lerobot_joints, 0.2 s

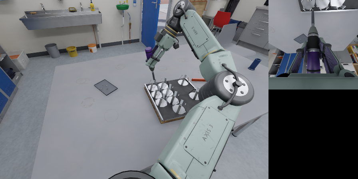R joints 53 104 -72 60 -54 107 102, 781 -108 242, -6 51 -86, -99 -15 -2, 32. Torso joints 562. Base. Camera 240 -4 538, 74 -3 -67, -4 -100 0
{"j1.pos": 52.9, "j2.pos": 103.6, "j3.pos": -72.1, "j4.pos": 60.2, "j5.pos": -54.2, "j6.pos": 107.3, "j7.pos": 102.4, "grip.pos": 27, "t1.pos": 562.3, "forward.pos": 0.0, "left.pos": 0.0, "turn_left.pos": 0.0}

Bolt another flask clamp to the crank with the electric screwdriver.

{"j1.pos": 56.5, "j2.pos": 102.1, "j3.pos": -71.5, "j4.pos": 54.0, "j5.pos": -50.7, "j6.pos": 109.4, "j7.pos": 100.2, "grip.pos": 17, "t1.pos": 561.4, "forward.pos": 0.1, "left.pos": -0.1, "turn_left.pos": 0.0}
